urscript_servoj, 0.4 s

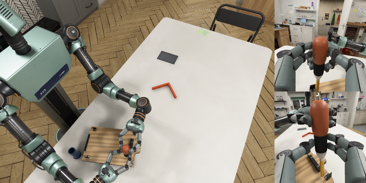R joints 33 11 65 97 -84 8, 628 -102 217, 19 98 -3, 98 -19 -1, 23, tips 0 -19 143, 12 21 146, -12 21 145. L joints 35 -12 68 78 -77 15, 630 -88 265, 16 -99 1, -99 -16 4, 27, tips 0 22 144, 12 -22 146, -12 -23 146. Torso joints 671. Base. Camera 833 -250 1088, -32 46 -83, 86 51 -5
servoj([0.5718, 0.1954, 1.1319, 1.6910, -1.4676, 0.1448]) # right
rq_move(209) # right
set_thumb([0.000, -0.019, 0.143]) # right
set_index([0.012, 0.021, 0.146]) # right
set_middle([-0.012, 0.021, 0.145]) # right
servoj([0.6192, -0.2013, 1.1787, 1.3566, -1.3378, 0.2697]) # left
rq_move(200) # left
set_thumb([0.000, 0.022, 0.144]) # left
set_index([0.012, -0.022, 0.146]) # left
set_middle([-0.012, -0.023, 0.146]) # left
set_torso([0.671])
set_base([0.000, 0.000, 0.0000])

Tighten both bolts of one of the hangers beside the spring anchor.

servoj([0.5713, 0.1955, 1.1330, 1.6914, -1.4682, 0.1445]) # right
rq_move(239) # right
set_thumb([0.000, 0.008, 0.129]) # right
set_index([0.012, -0.004, 0.136]) # right
set_middle([-0.012, -0.003, 0.135]) # right
servoj([0.6192, -0.2014, 1.1797, 1.3570, -1.3382, 0.2702]) # left
rq_move(229) # left
set_thumb([0.000, -0.009, 0.129]) # left
set_index([0.012, 0.004, 0.135]) # left
set_middle([-0.012, 0.002, 0.136]) # left
set_base([0.000, 0.000, -0.0004])
